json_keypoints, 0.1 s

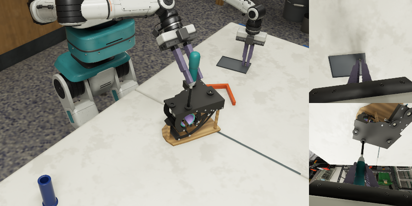R 599 -3 289, 70 -6 -71, 8 100 -1, 29. L 406 566 22, 0 -2 -100, 89 45 -1, 8. Base. Camera 1258 -737 971, -59 51 -63, 64 77 2
{"right": {"points": [514.9, 4.3, 374.2, 596.6, -28.0, 288.8, 600.7, 21.2, 288.4]}, "left": {"points": [406.0, 568.3, 141.7, 418.8, 572.7, 21.6, 393.4, 559.9, 21.8]}, "base": [0.0, 0.0, 0.000]}

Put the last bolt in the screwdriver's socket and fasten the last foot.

{"right": {"points": [504.8, 23.3, 398.7, 588.6, 10.0, 313.2, 589.3, 30.2, 313.1]}, "left": {"points": [404.9, 567.7, 134.9, 418.5, 572.3, 14.8, 392.4, 559.2, 14.9]}, "base": [-0.2, -0.1, -0.001]}
